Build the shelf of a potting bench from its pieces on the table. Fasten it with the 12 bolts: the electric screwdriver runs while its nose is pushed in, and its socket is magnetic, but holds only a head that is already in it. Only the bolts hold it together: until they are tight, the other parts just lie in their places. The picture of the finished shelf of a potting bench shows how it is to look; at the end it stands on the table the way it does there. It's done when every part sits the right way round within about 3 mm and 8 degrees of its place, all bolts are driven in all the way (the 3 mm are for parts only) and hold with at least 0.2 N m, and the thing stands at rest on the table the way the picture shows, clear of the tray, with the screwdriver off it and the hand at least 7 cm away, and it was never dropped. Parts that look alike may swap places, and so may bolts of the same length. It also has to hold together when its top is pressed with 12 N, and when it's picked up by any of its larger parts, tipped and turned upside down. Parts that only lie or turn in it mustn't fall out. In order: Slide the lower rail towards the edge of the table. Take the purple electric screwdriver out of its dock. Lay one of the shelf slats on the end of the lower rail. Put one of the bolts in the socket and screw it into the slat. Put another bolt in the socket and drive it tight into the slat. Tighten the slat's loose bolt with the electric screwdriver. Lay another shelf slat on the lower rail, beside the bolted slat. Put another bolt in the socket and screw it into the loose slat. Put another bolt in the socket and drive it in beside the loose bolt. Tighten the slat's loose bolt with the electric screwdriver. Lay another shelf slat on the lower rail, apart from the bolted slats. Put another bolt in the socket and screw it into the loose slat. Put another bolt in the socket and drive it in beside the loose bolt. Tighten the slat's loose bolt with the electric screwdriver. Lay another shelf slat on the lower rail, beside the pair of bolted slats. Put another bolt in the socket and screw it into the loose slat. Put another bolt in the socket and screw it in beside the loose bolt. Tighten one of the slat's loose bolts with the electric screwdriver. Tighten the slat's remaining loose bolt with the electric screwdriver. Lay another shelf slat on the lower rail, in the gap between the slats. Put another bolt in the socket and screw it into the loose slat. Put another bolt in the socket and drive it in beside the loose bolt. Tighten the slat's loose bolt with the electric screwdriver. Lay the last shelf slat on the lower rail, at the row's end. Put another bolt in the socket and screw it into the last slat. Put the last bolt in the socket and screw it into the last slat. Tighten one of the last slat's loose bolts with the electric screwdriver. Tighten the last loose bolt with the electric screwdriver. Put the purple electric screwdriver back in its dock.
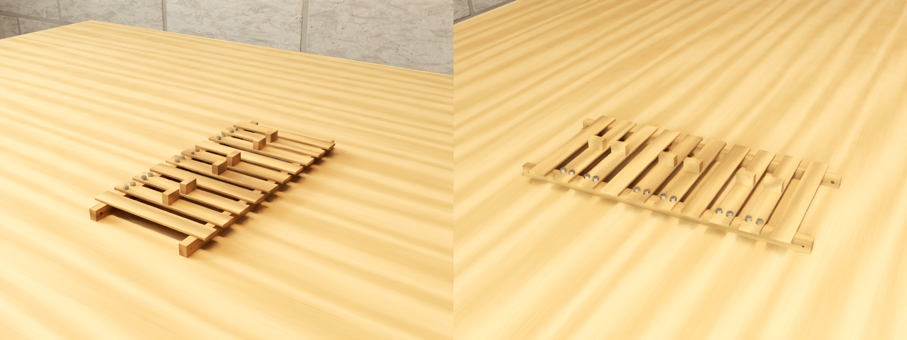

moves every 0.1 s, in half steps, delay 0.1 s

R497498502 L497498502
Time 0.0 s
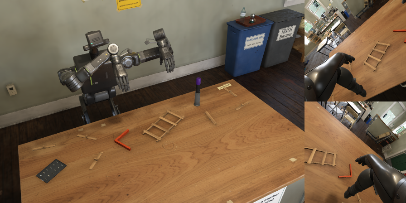C537 R444722601500600500541500409096t515488623i521606624m504606625r487607622l472604602e371704586 L508724653499600500459499591096t515512623i521394624m504394625r487393622l472396602e513728730

hold
hold
L497496499
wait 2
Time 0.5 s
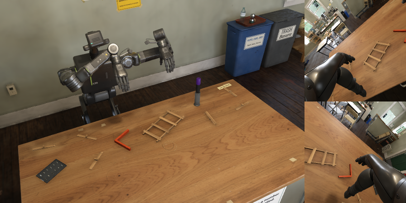C537 R444722601500600500541500409096t515488623i521606624m504606625r487607622l472604602e371704586 L508724653499600500459499591096t515512623i521394624m504394625r487393622l472396602e513729730

hold
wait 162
R497492502 L497492502
R497478502499500498500 L496480505499500498500
R496460505e498466513 L496462505e494464513
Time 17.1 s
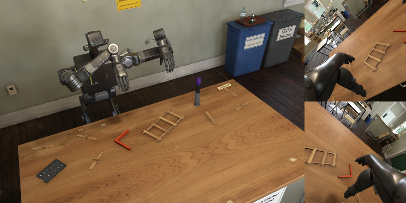C537 R444721601500600500541500409096t515488623i521606624m504606625r487607622l472604602e371704586 L508724653499600501459499591096t515512623i521394624m504394625r487393622l472396602e513728730

R496446505 L496446505
R494434506e495442519 L496432505e488420528
R497436502e498444517 L495434503e488414528
R497428499e497436518 L497426499e489402532
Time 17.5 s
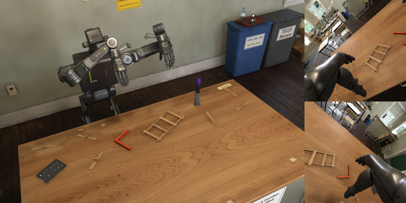C537 R443711602501600500541500409096t515488623i521606624m504606625r487607622l472604602e370697589 L508713654500600500459500591096t515512623i521394624m504394625r487393622l472396602e511717734

R499438498e503448512 L496438498e493410527
R498448497e503456510 L498446497e496418525
R500460496e505464504 L500458496e500432523
R500476496 L501474497e504450519
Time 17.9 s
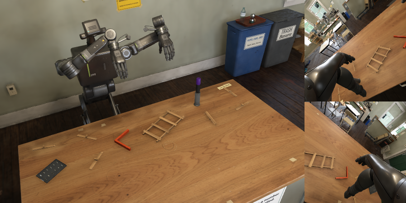C537 R443699602501600500541500409096t515488623i521606624m504606625r487607622l472604602e369686592 L508701653500600500459500591096t515512623i521394624m504394625r487393622l472396602e507699739

Re506490499 L500490496500500500500e507474512
hold
R497502499
R496500498501500502500
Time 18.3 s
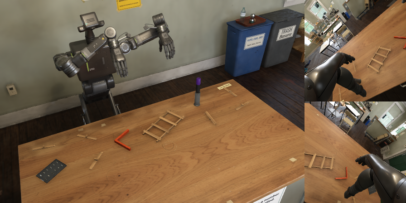C537 R444697602501600500541500409096t515488623i521606624m504606625r487607622l472604602e370683592 L508699653500600501459499591096t515512623i521394624m504394625r487393622l472396602e507691741

hold
hold
hold
hold
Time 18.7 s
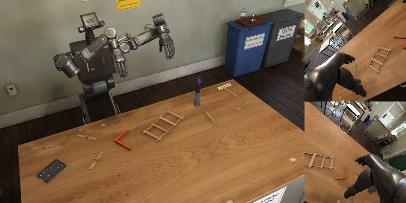C537 R444697601500600500541500409096t515488623i521606624m504606625r487607622l472604602e370683592 L508699653500600501459499591096t515512623i521394624m504394625r487393622l472396602e507692741

hold
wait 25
B500501501
B501508504
B503519510
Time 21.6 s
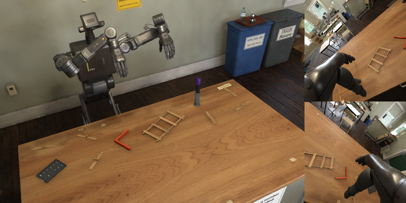C537 R444697601500600500541500409096t515488623i521606624m504606625r487607622l472604602e370683592 L508699653500600501459499591096t515512623i521394624m504394625r487393622l472396602e507692741

B505531517
B506541523
B507548526
B508552528
